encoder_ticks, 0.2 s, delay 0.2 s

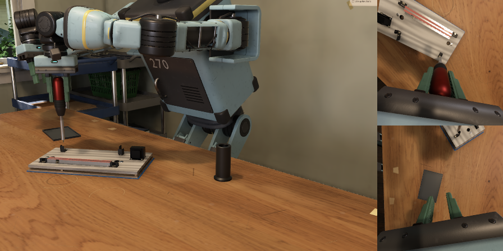R joints 91 54 -46 111 -88 102 -52, 476 -257 201, 1 28 -96, 97 24 8, 29. L joints 118 7 -84 75 -92 96 -64, 546 -6 183, 0 0 -100, 75 -66 0, 32. Torso joints 385. Base. Camera 1118 1070 409, -69 -67 -26, -69 72 0
3079,2658,1529,3307,1048,3209,1453,29,3396,2132,1097,2903,1005,3141,1319,32,385,0,0,2048

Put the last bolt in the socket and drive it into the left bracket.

3254,2775,1377,3466,1115,3269,1499,33,3384,2138,1090,2898,997,3129,1269,23,386,0,0,2048
